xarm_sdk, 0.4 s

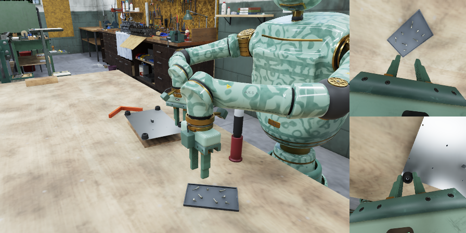R 480 -187 834, 0 0 -100, 50 -87 -1, 26. L 632 174 871, 0 1 -100, 0 100 1, 38. Base. Camera 958 655 1251, -44 -82 -37, -88 48 -2
right.set_servo_cartesian([480.1, -186.6, 833.7, -179.7, 0.0, 29.9])
right.set_gripper_position(202)
left.set_servo_cartesian([632.3, 173.9, 871.4, 179.7, -0.1, -180.0])
left.set_gripper_position(296)
base.move(0.0, 0.0, 0.0)

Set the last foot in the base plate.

right.set_servo_cartesian([479.9, -187.3, 824.8, -179.8, 0.0, 29.9])
right.set_gripper_position(163)
left.set_servo_cartesian([632.4, 174.1, 871.4, 179.7, -0.1, -180.0])
base.move(0.0, 0.1, 0.0)
